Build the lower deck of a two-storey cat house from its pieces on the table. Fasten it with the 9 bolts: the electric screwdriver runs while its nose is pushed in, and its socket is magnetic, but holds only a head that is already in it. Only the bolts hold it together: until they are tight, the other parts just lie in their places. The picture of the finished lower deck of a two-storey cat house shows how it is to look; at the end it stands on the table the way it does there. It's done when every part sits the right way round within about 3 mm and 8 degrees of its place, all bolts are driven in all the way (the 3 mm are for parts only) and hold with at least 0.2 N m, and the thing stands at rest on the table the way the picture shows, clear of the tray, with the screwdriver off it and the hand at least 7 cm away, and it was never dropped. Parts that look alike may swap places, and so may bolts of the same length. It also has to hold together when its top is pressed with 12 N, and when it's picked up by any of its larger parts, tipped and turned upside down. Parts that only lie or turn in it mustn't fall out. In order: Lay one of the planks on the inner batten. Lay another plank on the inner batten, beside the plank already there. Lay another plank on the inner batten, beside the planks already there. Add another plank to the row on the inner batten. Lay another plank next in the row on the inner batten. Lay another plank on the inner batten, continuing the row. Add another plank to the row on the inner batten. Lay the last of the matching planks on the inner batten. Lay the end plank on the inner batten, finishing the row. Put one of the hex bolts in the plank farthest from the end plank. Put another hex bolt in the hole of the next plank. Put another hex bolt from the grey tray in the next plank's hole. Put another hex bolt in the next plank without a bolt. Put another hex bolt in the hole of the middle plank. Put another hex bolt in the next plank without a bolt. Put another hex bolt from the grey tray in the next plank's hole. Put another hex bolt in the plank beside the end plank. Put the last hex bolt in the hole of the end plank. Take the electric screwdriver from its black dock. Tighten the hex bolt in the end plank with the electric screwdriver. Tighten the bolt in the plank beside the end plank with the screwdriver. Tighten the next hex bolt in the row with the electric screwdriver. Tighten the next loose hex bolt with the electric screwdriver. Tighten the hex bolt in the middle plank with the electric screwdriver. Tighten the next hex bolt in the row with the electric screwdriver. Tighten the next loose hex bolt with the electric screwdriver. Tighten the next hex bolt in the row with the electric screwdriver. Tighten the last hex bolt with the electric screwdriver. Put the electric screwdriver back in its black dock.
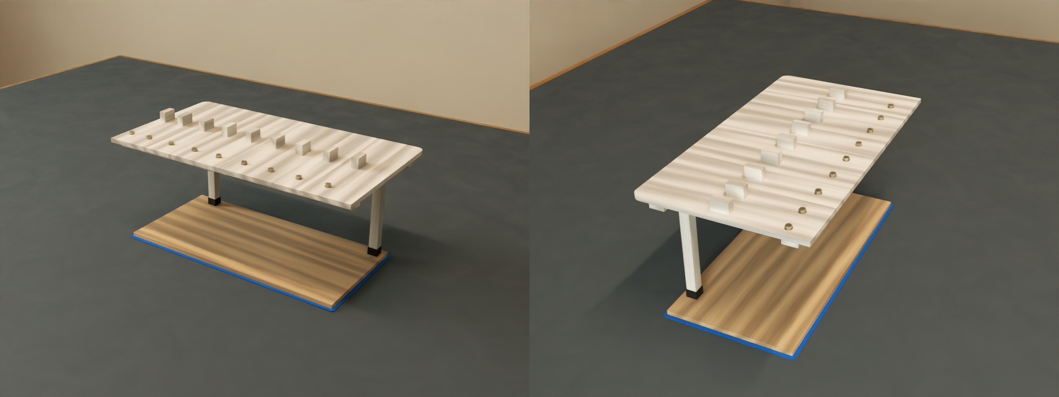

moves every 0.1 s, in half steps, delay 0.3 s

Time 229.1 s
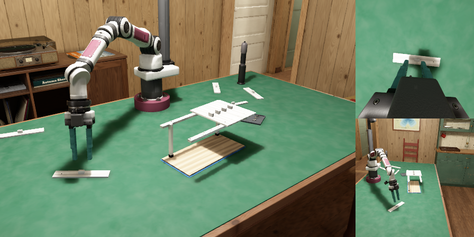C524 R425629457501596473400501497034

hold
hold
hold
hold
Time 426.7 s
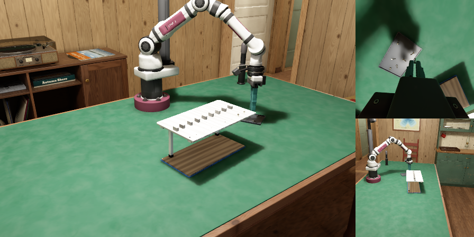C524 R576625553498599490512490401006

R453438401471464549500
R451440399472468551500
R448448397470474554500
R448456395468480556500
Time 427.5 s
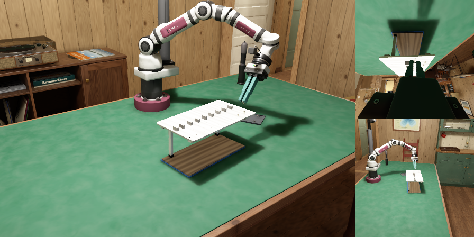C524 R556602513452570447567489426006

R473508443479500528500
R487524471
R497526490
R500514498500500500500
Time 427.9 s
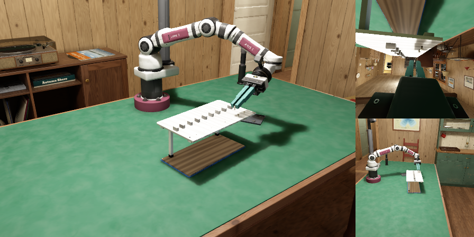C524 R546599493435539434571499429006

hold
hold
hold
hold
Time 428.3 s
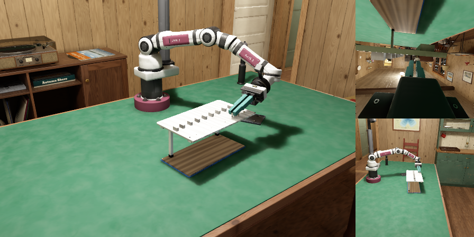C524 R544603489433531432571500430006

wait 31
R500502500
R500504500500502498500
R500506500
R500506500498500498500
R500506500
R500506500500500500500
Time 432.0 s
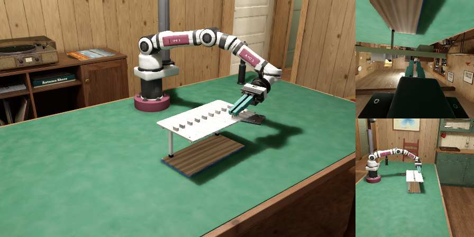C524 R545603489433532433571499429006

R500506500
R500504500
R500504500
hold
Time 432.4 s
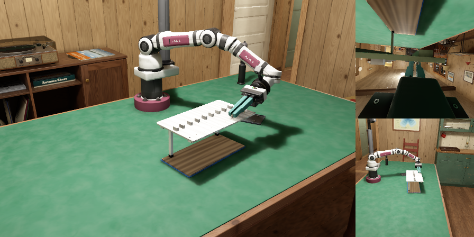C524 R544604489433532433571498429006

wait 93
R500502500
R500504500500500500514
R500502500500500500506
hold
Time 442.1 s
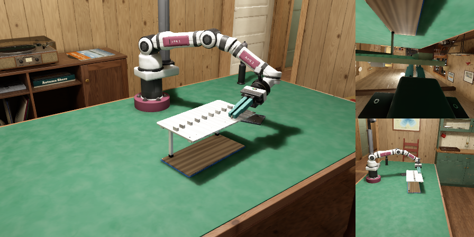C524 R544605489433532433571498429006

R500500500
hold
hold
hold
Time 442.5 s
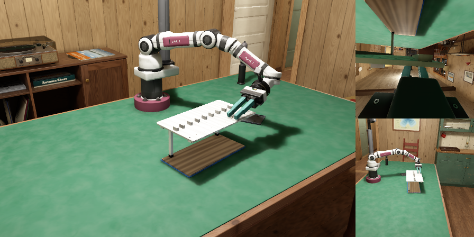C524 R544606489433532433571498429015

R505486506
R509470513
R520464536504496496500
R527470561509494491500
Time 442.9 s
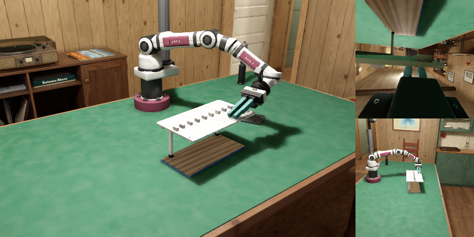C524 R544605490433532433571498429012

R533478581511492489500
R538486592513490489500
R539500598513492489500
R537514598515492488500
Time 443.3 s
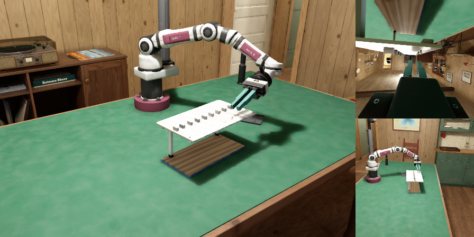C524 R549599499437537432573498432012

R535530595515494490500
R534542591515494490500
R534552589513496491500
R534556587513496491500
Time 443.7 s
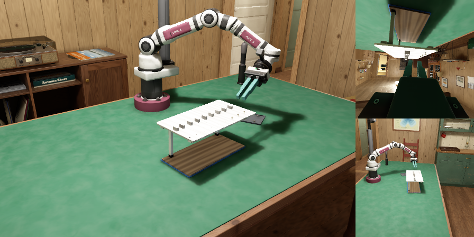C524 R556599516445546431577497436012

R532560585513496491500
R532562585513496492500
R531564583515496492500
R531564581515496492500
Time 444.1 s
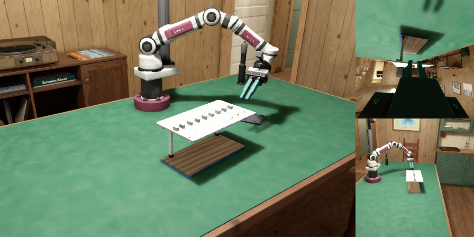C524 R563608534451555433580498439012

R531564579513496492500
R531564577513498492500
R525560566511498495500
R520554550509498495500
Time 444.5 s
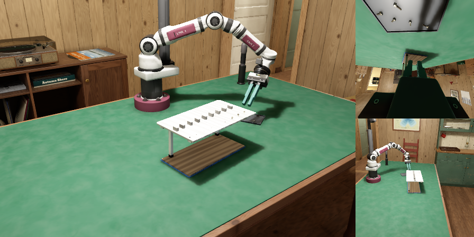C524 R570622553456564437582499442012

R509542525
R496530500504500498500
R493518491
hold
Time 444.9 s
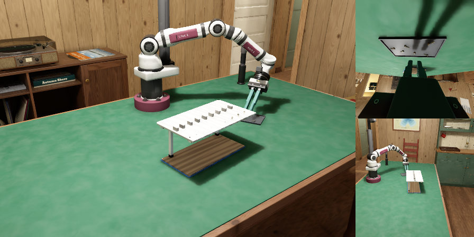C524 R575633565459569440582500443012

hold
hold
hold
hold
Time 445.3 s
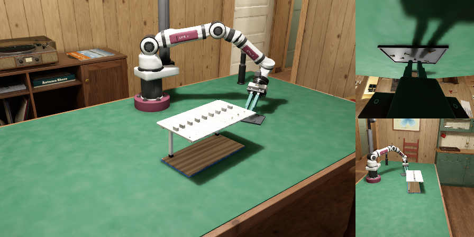C524 R574637564460570441582500443012

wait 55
R500502498
R498504496500504500500
R498504496
R498504496
R498506496
R498506496
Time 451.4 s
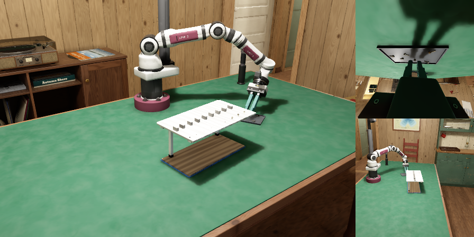C524 R574637564459570442581500442012

R498506496
R496504496
R496504498
R498502498
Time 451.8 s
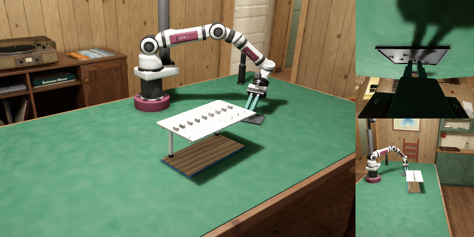C524 R574639563459570442581500442012

R500502498
hold
R500500500500500500488
R500500500
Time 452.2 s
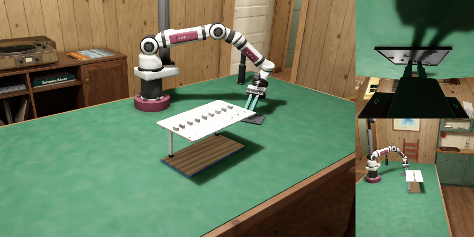C524 R573639563459570442581500442012

hold
hold
hold
hold
hold
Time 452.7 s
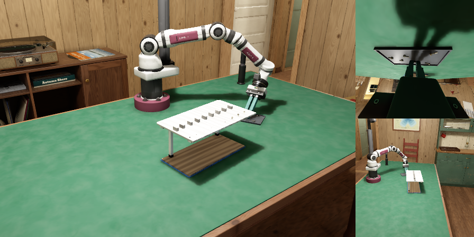C524 R573639563459570442581500442006

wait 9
R500498500
R502484504502502500500
R505466506504502500500
R492450487514512500500
R473442461528522499500
R461440442536528496500
R456438434538530494500
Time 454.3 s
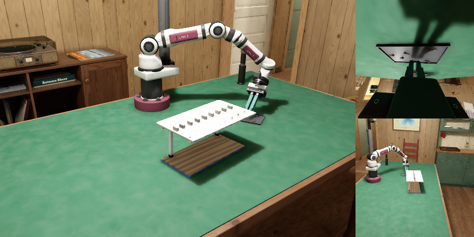C524 R573636563459571444581500441006

R456438432537530490500
R460440432537530486500
R462442432534528482500
R464442432532528478500
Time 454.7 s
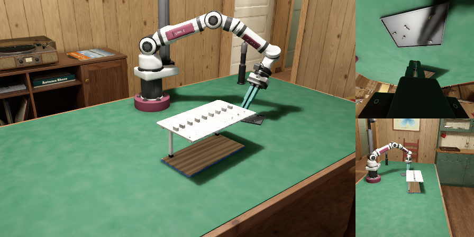C524 R567624553454583469570513429006

R464442430527528475500
R466444427527528471500
R468446425522528465500
R467452421518528464500
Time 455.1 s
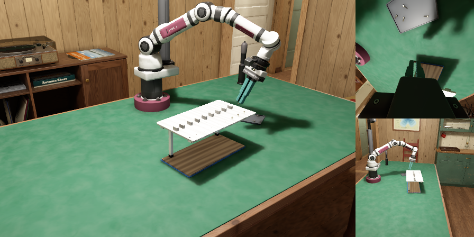C524 R559611539463593501557524421006

R466456415514530460500
R468464409511530456500
R465478405505532455500
R463492403499534454500
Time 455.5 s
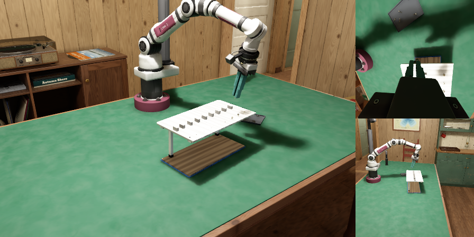C524 R552600523489597522546525415006

R465506401491536455500
R465518399487536455500
R470528411484532464500
R474534430485526472500
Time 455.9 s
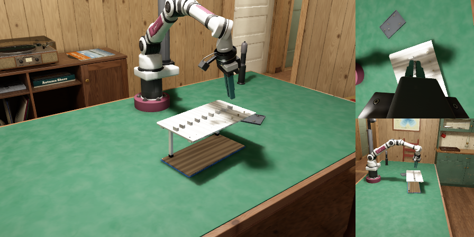C524 R545595504526593526532517407006

R485536459488516485500
R494536485495508494500
R502524500
R502510502
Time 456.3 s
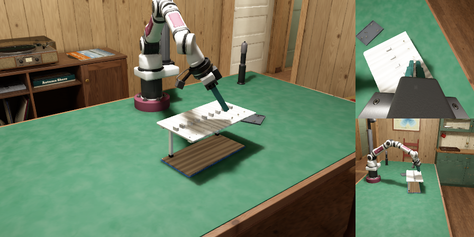C524 R538599486554584509513502401006

hold
hold
hold
hold
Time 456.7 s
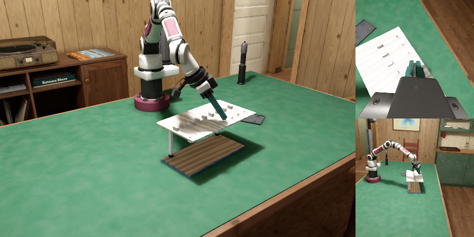C524 R537604484556583505510500400006

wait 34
R500502500500500504500
R500506500501502506500
R500506500501502506500
R500506500
R500504500
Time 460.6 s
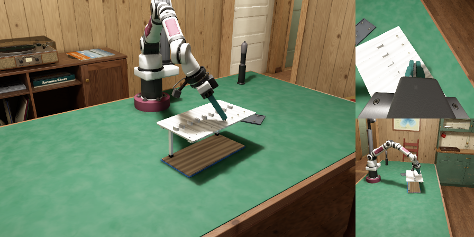C524 R538604484555583506510500400006

R500506500
R500506500
hold
R500504500
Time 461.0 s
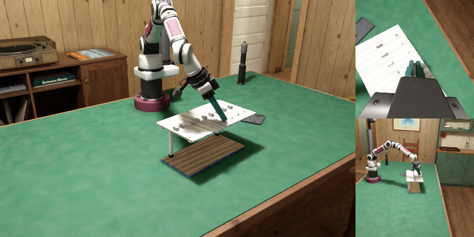C524 R538606484553585505509501400006

hold
R500500500
hold
hold
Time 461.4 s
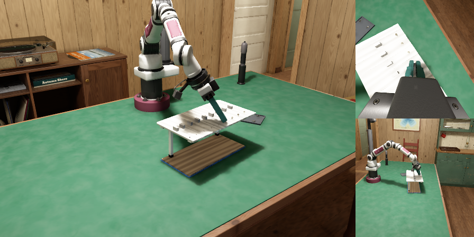C524 R538607484553585505509501400006

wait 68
R500500500500500500514
R500500500500500500506
hold
hold
hold
hold
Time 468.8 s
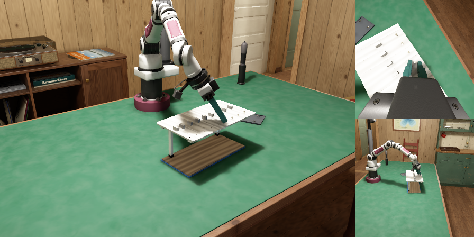C524 R538607484553585505509501400014

R498492500
R496476502
R498460514501496508500
R507456545505484524500
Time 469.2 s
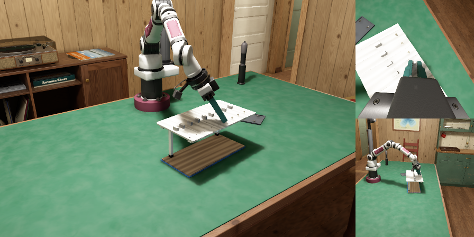C524 R538606484553585505509501400012

R516460575508474537500
R520468590505468546500
R521478598502464550500
R523486602496460553500
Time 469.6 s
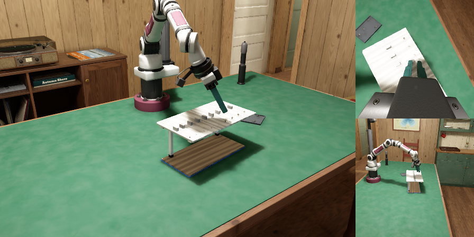C524 R538599490543589510516504401012

R525496600490458551500
R525512598485456548500
R527526594481456542500
R528536589476456537500
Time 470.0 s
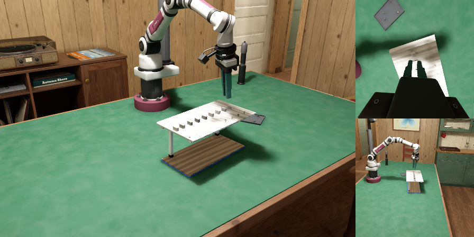C524 R543595510506599515538512408012

R530542585475456531500
R529546583473454525500
R531550581472452521500
R533550579472452515500
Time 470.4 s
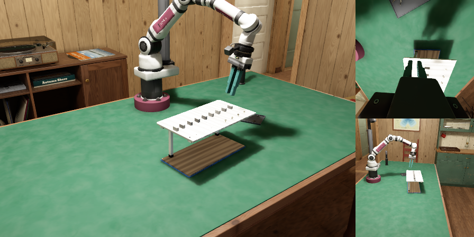C524 R548601529475597496561513422012

R535552577473452511500
R537552576475450507500
R539554576476448505500
R539556578476448501500
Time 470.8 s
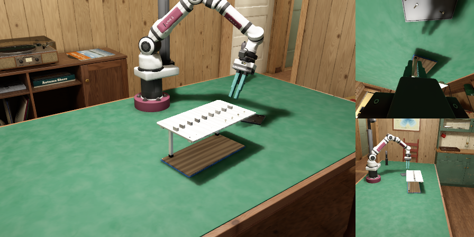C524 R555611546468588466583509444012

R541556578480446498500
R543556578481444496500
R540554574485446494500
R535550564489452493500
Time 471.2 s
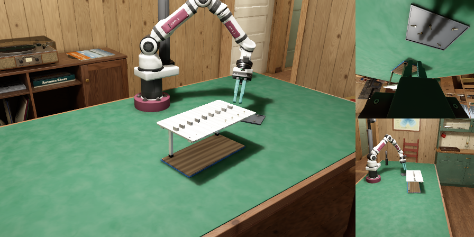C524 R563622562483578440597504477012

R529544543493464495500
R519534510498482498500
R509524489
hold
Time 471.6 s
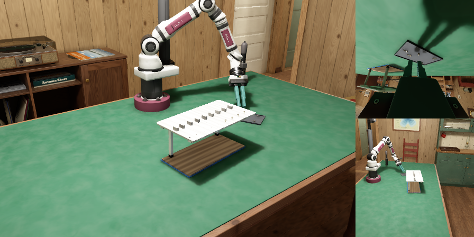C524 R571634576511570430599500516012

hold
R500500498
R500500498
hold
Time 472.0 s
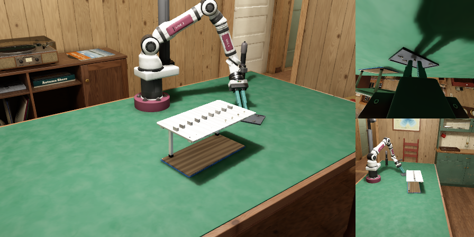C524 R573637575512570430598500518012

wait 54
R500504498
R502506496
R501506494
R501504494
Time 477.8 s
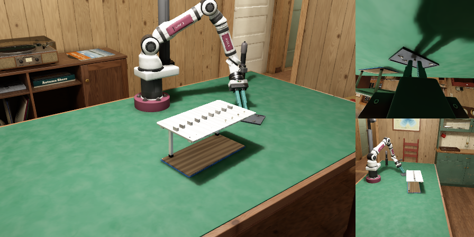C524 R573637575512571430598500518012

R502504496
R502504496
R500504496
R500504496
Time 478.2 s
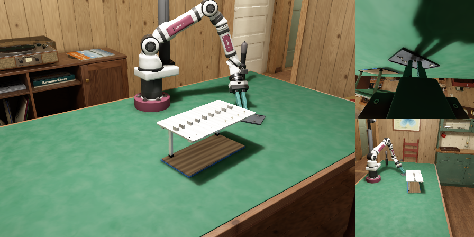C524 R573639574512571430598500518012

R500504498
R502502498
hold
hold
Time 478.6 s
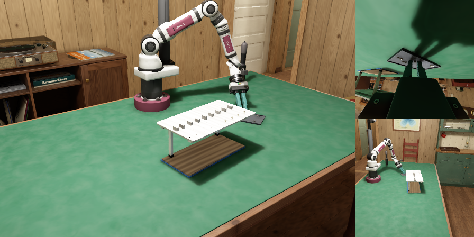C524 R573639573512571430598500518012

R500500500500500500488
hold
hold
hold
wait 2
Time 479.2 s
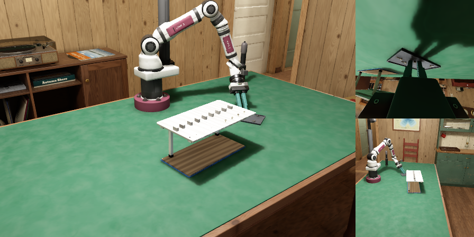C524 R573639573512571430598500518012

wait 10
R498498502
R497482506500502500500
R492464505502506500500
R479450476504524502500
R464444444508544503500
